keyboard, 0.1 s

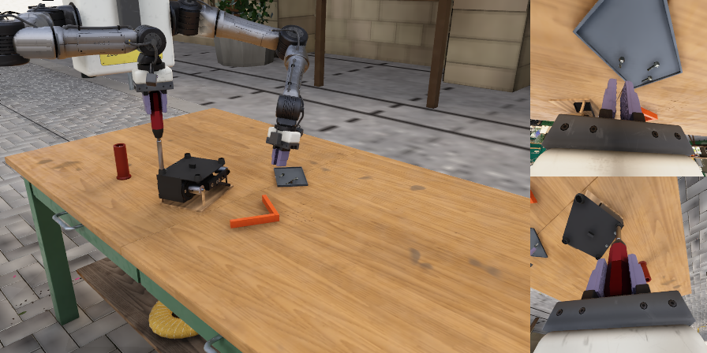R -297 317 1233, -1 100 0, -93 -1 -38, 30. L 36 544 1405, -18 96 -19, 73 0 -69, 11. Base. Camera 1363, -1 39 92, 100 2 0

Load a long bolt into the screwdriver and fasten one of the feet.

R> a1 x30
